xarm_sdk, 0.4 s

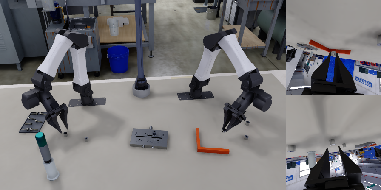R 307 -383 35, 55 52 -66, -68 74 2, 31. L 390 350 50, 36 -66 -66, 84 54 -8, 15. Camera 1211 -80 847, -81 6 -58, 8 100 -1
right.set_servo_cartesian([307.0, -382.6, 35.5, 178.5, 48.8, -138.4])
right.set_gripper_position(356)
left.set_servo_cartesian([389.9, 350.2, 50.1, -172.7, 48.5, 128.4])
left.set_gripper_position(173)

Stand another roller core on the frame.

right.set_servo_cartesian([307.0, -382.7, 35.7, 178.5, 48.8, -138.5])
left.set_servo_cartesian([400.2, 319.4, 52.6, -155.3, 41.6, 146.0])
left.set_gripper_position(136)
